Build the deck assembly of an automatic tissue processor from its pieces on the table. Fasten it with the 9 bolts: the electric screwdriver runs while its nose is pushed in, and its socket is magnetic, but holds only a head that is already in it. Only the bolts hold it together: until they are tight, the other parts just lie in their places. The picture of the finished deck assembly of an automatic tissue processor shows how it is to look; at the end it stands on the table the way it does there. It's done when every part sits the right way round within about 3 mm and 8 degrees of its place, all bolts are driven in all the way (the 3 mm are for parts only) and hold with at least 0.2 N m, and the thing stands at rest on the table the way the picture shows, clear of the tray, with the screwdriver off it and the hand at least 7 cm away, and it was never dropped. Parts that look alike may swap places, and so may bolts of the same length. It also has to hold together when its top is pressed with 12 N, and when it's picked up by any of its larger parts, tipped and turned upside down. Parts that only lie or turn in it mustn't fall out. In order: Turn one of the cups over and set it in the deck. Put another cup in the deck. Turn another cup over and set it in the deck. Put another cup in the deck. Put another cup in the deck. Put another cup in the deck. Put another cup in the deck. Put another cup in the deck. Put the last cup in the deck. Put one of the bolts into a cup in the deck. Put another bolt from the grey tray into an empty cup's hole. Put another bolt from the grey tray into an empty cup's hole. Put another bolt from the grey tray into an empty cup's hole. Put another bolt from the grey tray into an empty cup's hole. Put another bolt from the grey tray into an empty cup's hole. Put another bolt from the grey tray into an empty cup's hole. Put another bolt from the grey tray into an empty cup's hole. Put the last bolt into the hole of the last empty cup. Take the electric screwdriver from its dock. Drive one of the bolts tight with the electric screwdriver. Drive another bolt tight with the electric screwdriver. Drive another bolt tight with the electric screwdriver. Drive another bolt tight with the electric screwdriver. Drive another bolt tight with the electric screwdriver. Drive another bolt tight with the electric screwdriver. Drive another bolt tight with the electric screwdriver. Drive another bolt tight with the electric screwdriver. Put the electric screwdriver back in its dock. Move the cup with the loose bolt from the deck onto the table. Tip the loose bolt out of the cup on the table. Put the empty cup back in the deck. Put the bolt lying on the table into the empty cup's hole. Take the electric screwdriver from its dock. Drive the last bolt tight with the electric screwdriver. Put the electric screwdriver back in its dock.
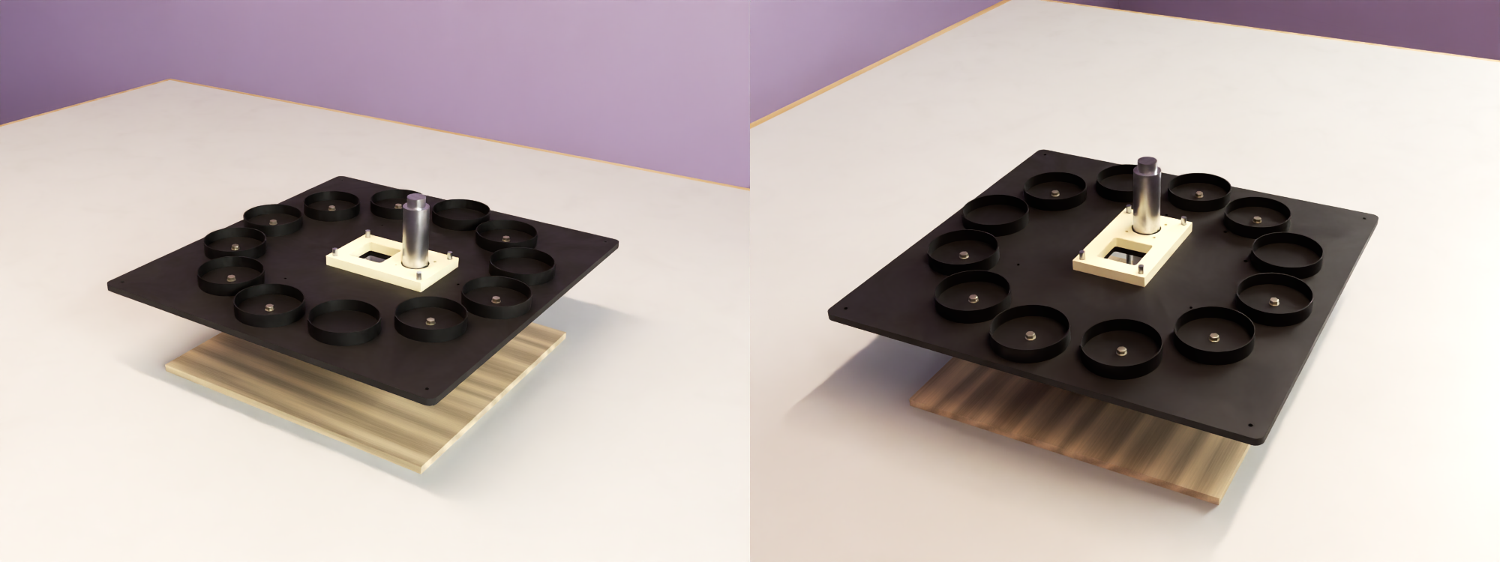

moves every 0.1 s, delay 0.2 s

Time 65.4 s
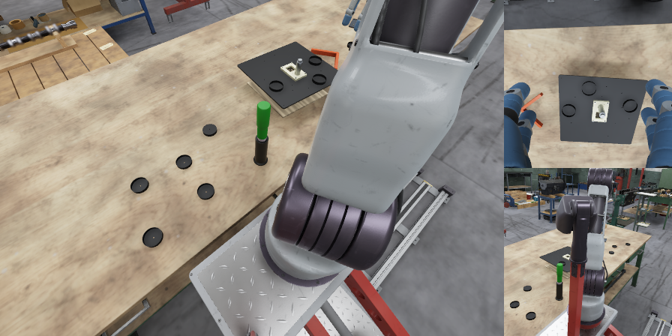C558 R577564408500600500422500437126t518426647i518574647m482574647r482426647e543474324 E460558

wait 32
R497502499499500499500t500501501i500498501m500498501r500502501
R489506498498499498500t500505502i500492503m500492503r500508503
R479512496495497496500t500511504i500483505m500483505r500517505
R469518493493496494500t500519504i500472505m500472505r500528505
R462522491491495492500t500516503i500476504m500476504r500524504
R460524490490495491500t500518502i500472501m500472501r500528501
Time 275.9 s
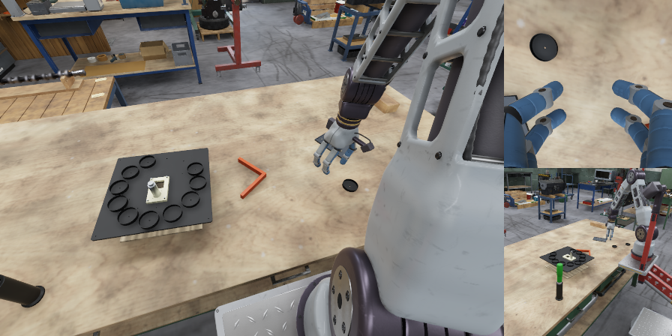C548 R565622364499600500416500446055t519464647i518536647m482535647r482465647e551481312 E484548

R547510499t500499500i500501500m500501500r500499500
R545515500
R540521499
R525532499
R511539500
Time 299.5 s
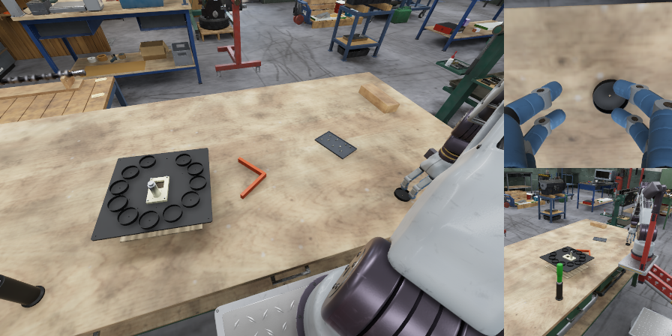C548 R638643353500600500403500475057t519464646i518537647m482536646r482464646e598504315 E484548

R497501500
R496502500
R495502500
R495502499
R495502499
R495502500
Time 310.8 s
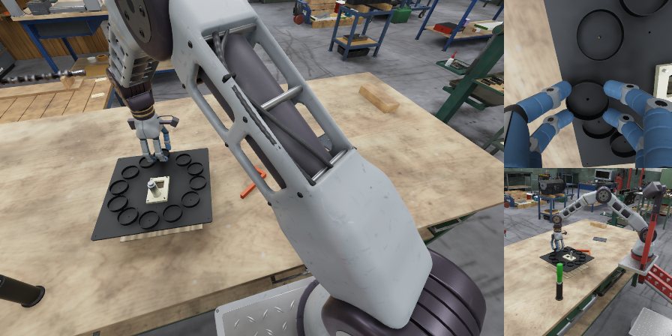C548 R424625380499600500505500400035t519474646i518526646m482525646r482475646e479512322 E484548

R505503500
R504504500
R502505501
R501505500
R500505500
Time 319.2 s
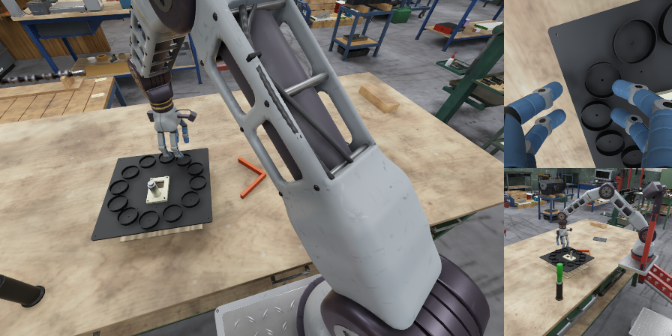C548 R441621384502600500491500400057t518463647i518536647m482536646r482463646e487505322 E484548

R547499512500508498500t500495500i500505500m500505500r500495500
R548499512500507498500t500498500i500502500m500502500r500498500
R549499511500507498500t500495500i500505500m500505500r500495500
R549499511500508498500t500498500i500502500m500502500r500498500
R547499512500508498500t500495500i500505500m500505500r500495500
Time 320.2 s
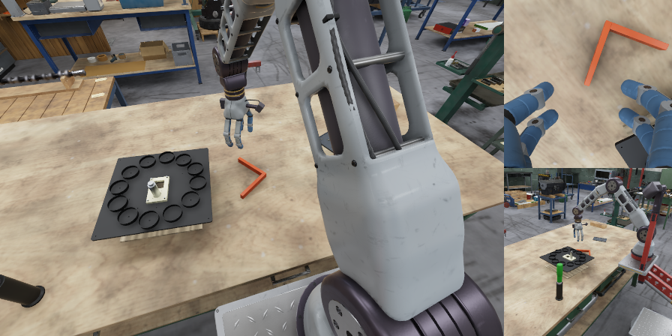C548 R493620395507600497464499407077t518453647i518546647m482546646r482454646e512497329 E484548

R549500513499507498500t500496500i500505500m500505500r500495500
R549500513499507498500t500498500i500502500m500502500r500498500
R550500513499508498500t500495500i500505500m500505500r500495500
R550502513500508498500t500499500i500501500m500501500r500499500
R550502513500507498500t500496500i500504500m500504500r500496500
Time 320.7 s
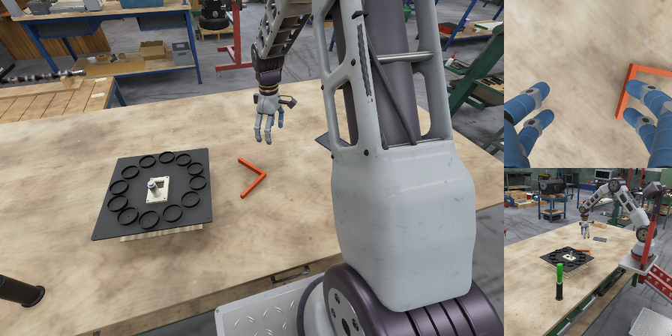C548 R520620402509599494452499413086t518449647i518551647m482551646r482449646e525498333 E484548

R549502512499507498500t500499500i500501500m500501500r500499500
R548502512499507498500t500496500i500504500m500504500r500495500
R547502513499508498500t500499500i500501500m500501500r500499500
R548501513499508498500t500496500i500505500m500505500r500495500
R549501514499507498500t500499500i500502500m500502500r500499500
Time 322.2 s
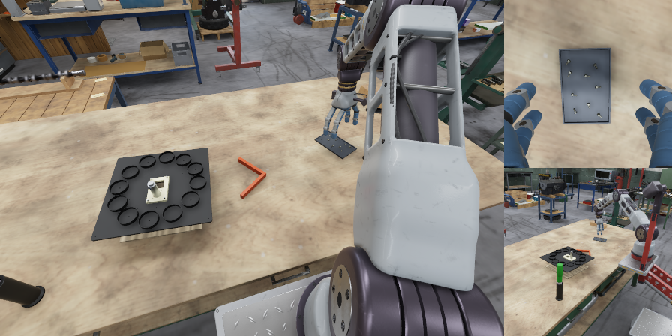C548 R589631419512598483420500441121t518431647i518569647m482569647r482431647e562522349 E484548

hold
hold
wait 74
Rt500501500i500499500m500499500r500501500
R500501500500499500500t500502500i500497501m500497501r500503501
R500502501500497500500t500508503i500488504m500488504r500512504
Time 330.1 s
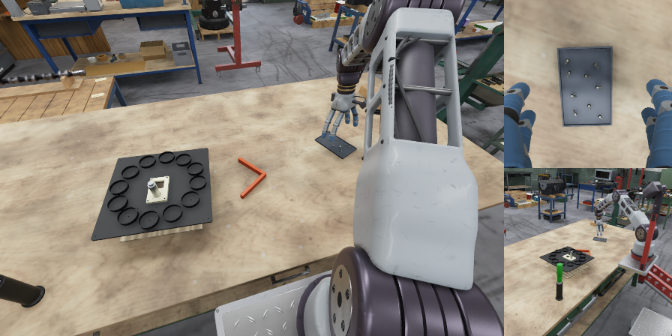C548 R589632419512598484419500441126t518426647i518574647m482574647r482426647e562523350 E484548

R501504503500495500500t500514504i500478506m500478506r500522506
R501505504500494499500t500521504i500468505m500468505r500532505
R501506504500493499500t500517503i500473503m500473503r500527503
R500506504500492499500t500515501i500477500m500477500r500523500
R501507504500491499500t500508499i500489498m500489498r500511498
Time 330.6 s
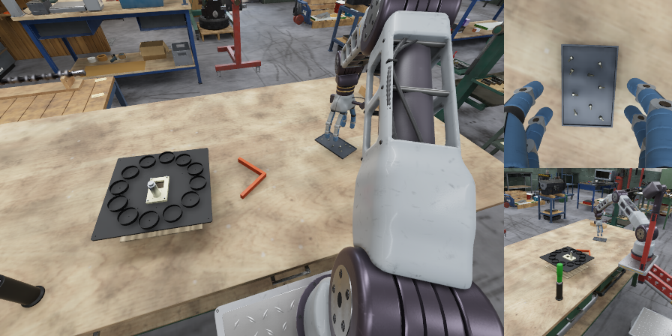C548 R589634420514598485424501435089t518444651i518549653m482549653r482452653e561525351 E484548

R501507504500492499500t500510497i500488496m500489496r500511496
R501507504500492500500t500508496i500493495m500493495r500507495
R501507504500492500500t500521493i500481490m500481490r500519490
R501506504501492499500t500514495i500491494m500490494r500510494
R501506505501492499500t500492498i500519499m500519499r500481499
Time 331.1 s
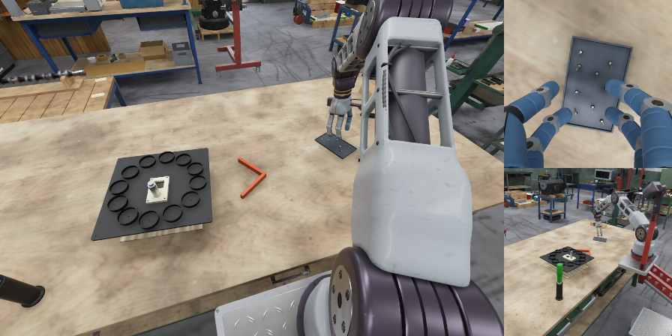C548 R590638422517598487435501424050t518461649i518527648m482527648r482473648e561527352 E484548

R501506505500492499500t500488496i500522498m500522498r500478498
R501507505500492499500t500490500i500516501m500516501r500484501
R501506505501491499500t500506499i500494498m500494498r500506498
R501506505501491499500t500515497i500480495m500480495r500519495
R500507505500492500500t500515495i500479493m500479493r500521493
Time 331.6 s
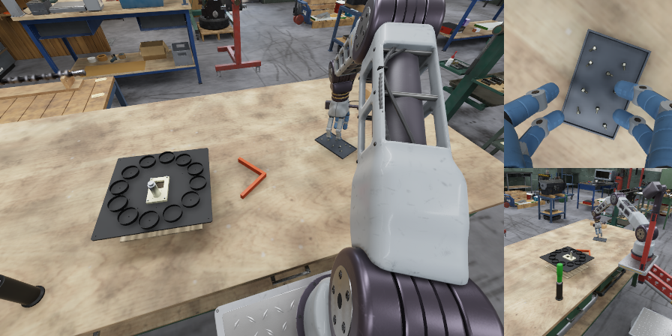C548 R590641425520597490447503415061t518461644i518538644m482538644r482462644e560529353 E484548

R500507505500492500500t500513495i500481493m500481493r500519493
R501506504501492499500t500505497i500493496m500493496r500507496
R500506503501492499500t500487501i500501492m500501492r500499492
R500506504500492499500t500484499i500504494m500504494r500496494
R501507504500492500500t500491494r500497496
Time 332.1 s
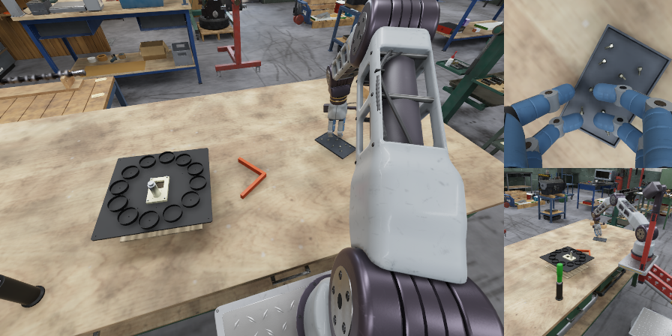C548 R591645428523597494461504408019t518479639i518513636m482513636r482486636e560531354 E484548

R501507504501492500500t500502491i500498499m500498499r500502499
R501506504501492499500t500504493i500495500m500495500r500505500
R500505504501493499500t500503497r500506500
R500504503500495500500t500502499i500495500m500495500r500505500
R500502502500497500500
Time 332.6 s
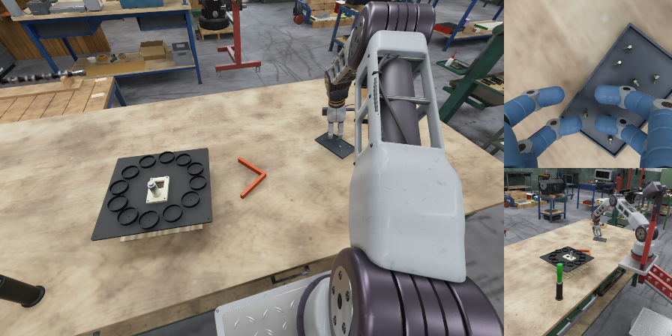C548 R591648430524597499475505403029t518469631i518514631m482514631r482486631e560533355 E484548

R500501501
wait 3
Rt500496503i500499499m500499499r500501499
Rt500500501i500493496m500493496r500507496
Rt500506499i500487492m500487492r500513492
Rt500514495i500482488m500482488r500518488
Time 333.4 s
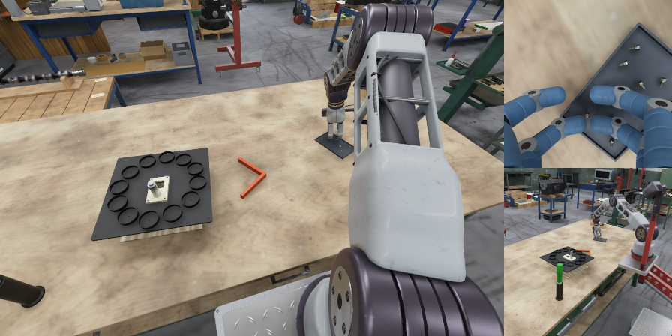C548 R591649431525597500479505402024t518469632i518509630m482509630r482491630e560534355 E484548

Rt500512495
Rt500513493i500493496
Rt500508496i500500501m500486491r500514491
Ri500501503m500488492r500513492
Rt500506497i500501503m500489493r500511493
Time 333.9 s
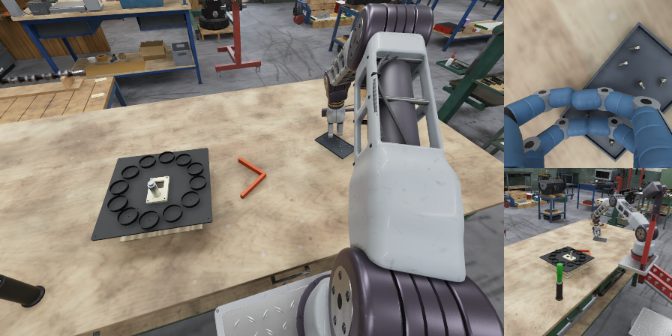C548 R591649431525597500478505402000t518482628i518494620m482505628r482495628e560534355 E484548

Rt500504498i500502503m500491495r500509495
Rt500507502i500514508m500505502r500495502
Rm500505503
Rr500496502
hold
hold
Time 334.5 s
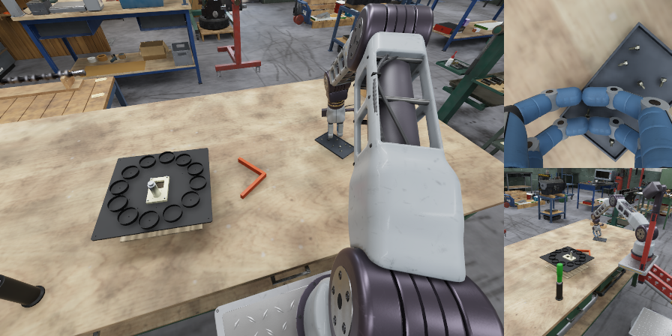C548 R591649431525597500478505402001t518488630i518505628m482508629r482492629e560534355 E484548

hold
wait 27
R504502500500497500500
R508504501500492500500
R508503501500493500500
R503501500
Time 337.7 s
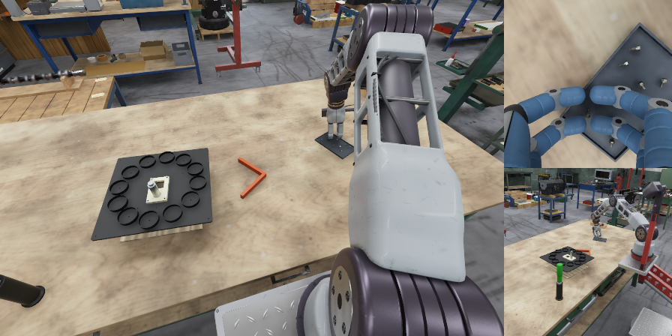C548 R592649431525597500480505402004t518490630i518510630m482510631r482490630e560534355 E484548

hold
hold
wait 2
R500502500
R500504500
R500505500
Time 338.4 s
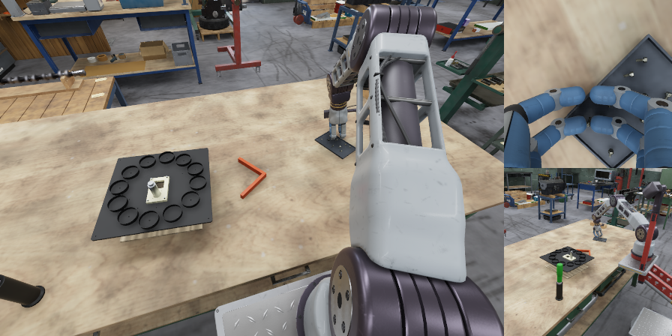C548 R594650431525597502486505401004t518490630i518510630m482510631r482490630e561534355 E484548

R500503500
R500502500
R500502500
hold
R500501500
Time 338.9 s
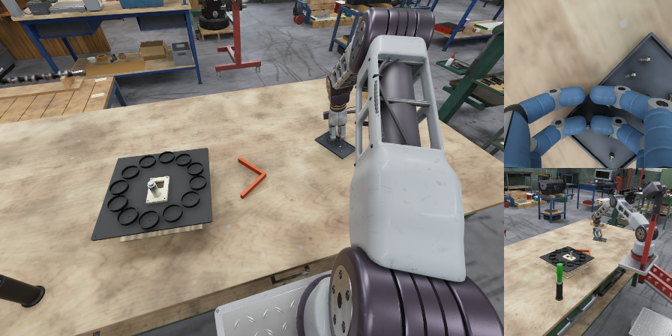C548 R594652431525597502486505401004t518490630i518510630m482510631r482490630e561535356 E484548

R500501500
R500502500
R500500500
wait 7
R499499500500501500500t500501500i500499500m500498500r500501500
Rt500505500i500496500m500495500r500505500
Rm500495500
Rt500504500i500495500m500495500r500505500
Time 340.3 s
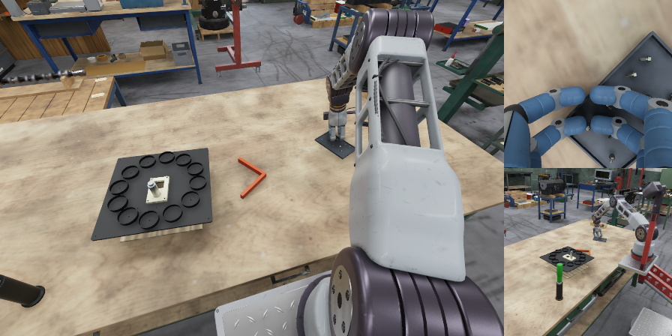C548 R594652431525597501485505401004t518490630i518510630m482510631r482490630e561535356 E484548

Rt500500499i500498500m500498499r500502499
Rt500501498i500497498m500496497r500503497
Rt500501499
Rt500501499i500498498r500503498
Rm500497498
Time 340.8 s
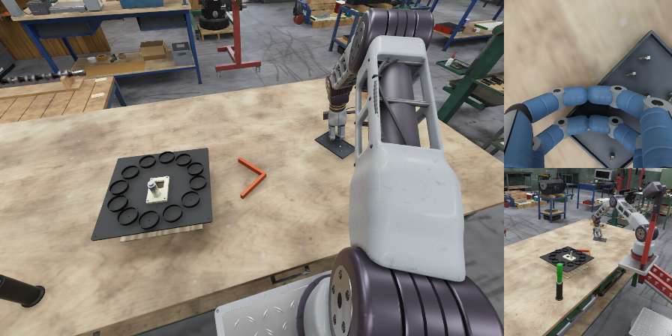C548 R593652431525597501485505401000t518493630i518507631m482507631r482493631e561535356 E484548

hold
hold
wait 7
R500499500
R498494497499501500500
R494489493499502501500
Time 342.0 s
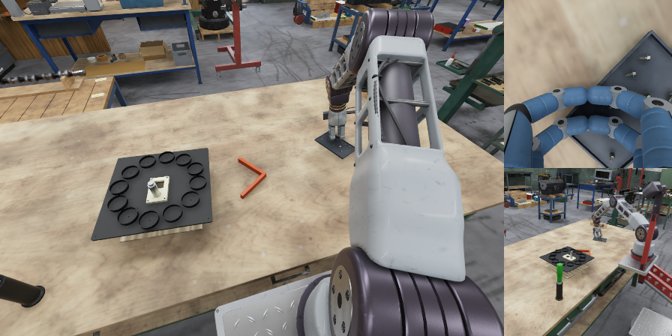C548 R593652431525597501485505401000t518493630i518507630m482507631r482493631e561535356 E484548

R487488482497504502500
R481489472495507503500
R476492465494508504500
R474494462494509505500
R474496461494510505500
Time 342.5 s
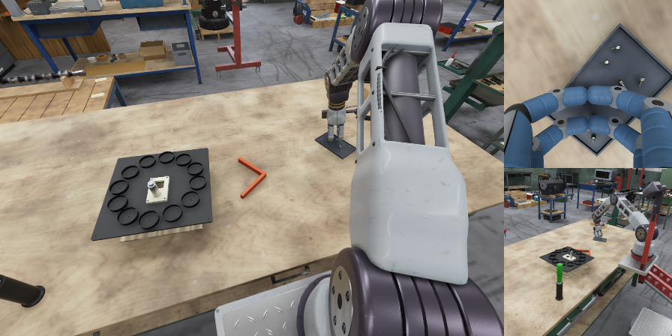C548 R588647424522597496479501402000t518493630i518507630m482507631r482493631e559528353 E484548

R473497461493510506500
R472500461493509506500
R472503461493509506500
R473505461494509506500
R473507460494509506500
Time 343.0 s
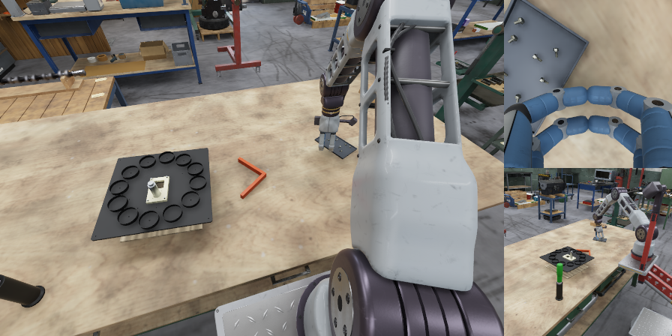C548 R573645403511598483464488408000t518493630i518507630m482507631r482493631e555517348 E484548

R472509461494509507500
R472511465495508507500
R479509473496506505500
R486507481497504503500
R493504490498503502500
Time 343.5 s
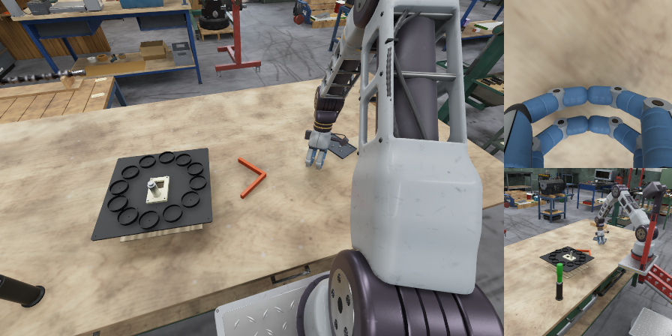C548 R558650382496596473452474416000t518493630i518507630m482507631r482493631e552512345 E484548

hold
hold
hold
hold
hold
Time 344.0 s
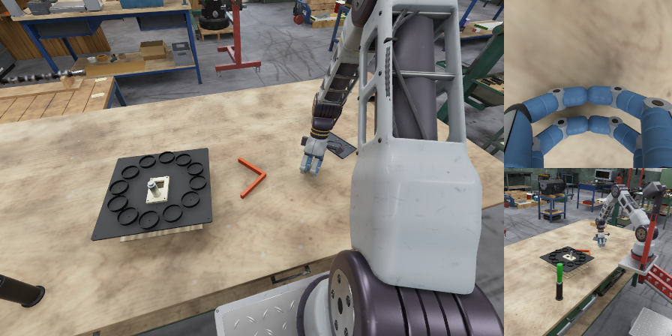C548 R554651377492595470449471419000t518493630i518507630m482507631r482493631e551512345 E484548

R501502500t500501500i500499500r500503499
R501503500m500498499r500502499
R501503500
R500502500
R500502500i500499499
R500502500
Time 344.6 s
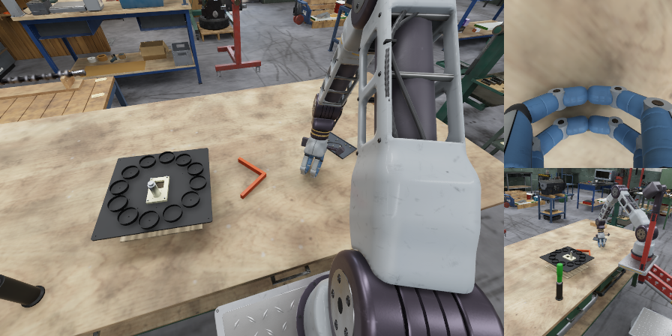C548 R554652377492595470449471419000t518493630i518507630m482507631r482493631e552513346 E484548

R500500500
hold
hold
hold
hold
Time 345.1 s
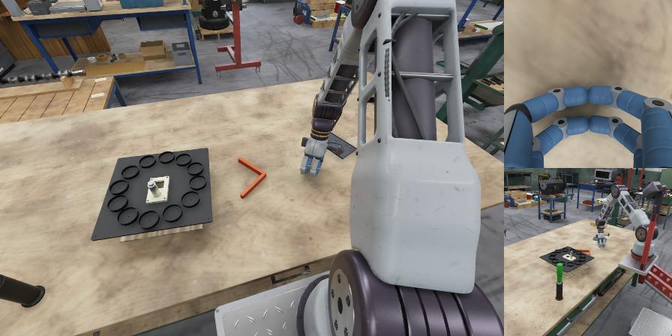C548 R554653377492595470449471419000t518493630i518507630m482507631r482493631e552513346 E484548

Rt500500499r500501499
Rt500499500i500501500m500500499r500500499
Rt500497500i500503500m500503499r500497500
Rt500496500i500504500m500504499r500496500
Rt500497500m500504500
hold
Rt500498501i500502501m500503501r500496501
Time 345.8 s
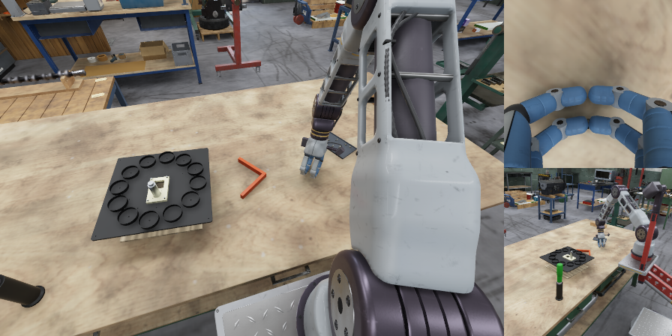C548 R554653377492595470449471419003t518491630i518509630m482509630r482492630e552513346 E484548

R500500500t500497500i500503500m500503500r500494501
R500499500r500494501
Ri500502500m500502500r500494501
hold
Rr500501500
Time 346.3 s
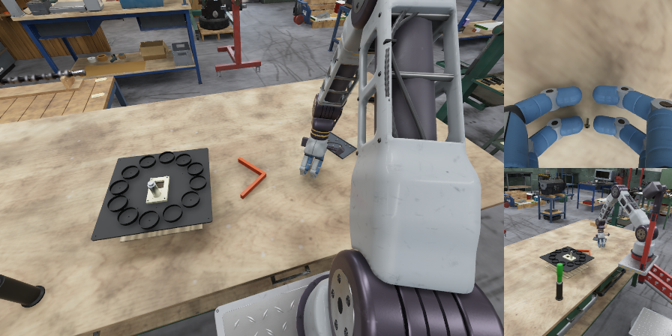C548 R554652377492595470449471419011t518487630i518513630m482513630r482485631e552513346 E484548

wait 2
R500499500
hold
R500500500
hold
R500499500499500498500
R500497501498500494500
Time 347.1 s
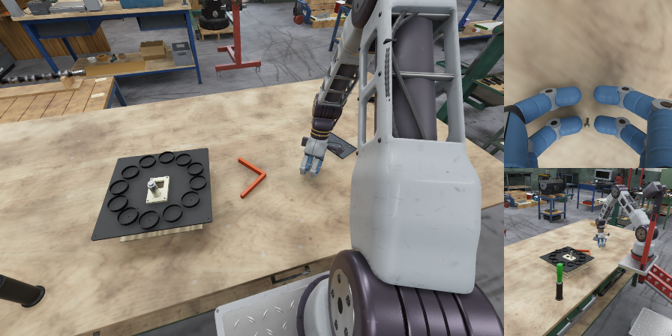C548 R554652377492595470449471419011t518486630i518514630m482514630r482486631e552513346 E484548

R498497501497499489500
R497496501495499483500
R496496501493498478500
R496496502493498476500
R495497502493497476500
